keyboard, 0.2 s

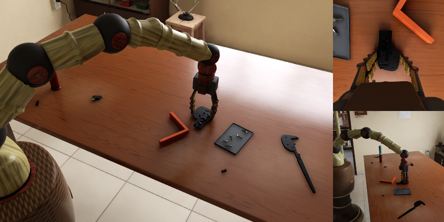R 152 878 1028, -1 100 0, -92 -1 39, 72. Base. Camera 901, 0 65 76, 100 0 0

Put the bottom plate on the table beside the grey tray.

> f1 z12
